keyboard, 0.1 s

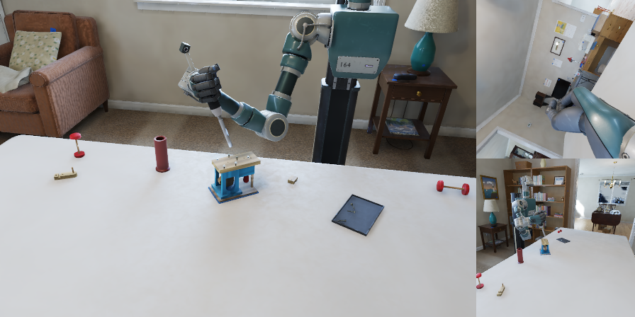R -29 302 914, 81 -35 -47, -50 1 -86, 0, tips 38 66 101, 20 40 66, 5 39 67, -10 35 66, -24 35 66. Base. Camera 662, 1 51 86, 100 -1 0

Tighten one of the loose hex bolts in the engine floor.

> f3
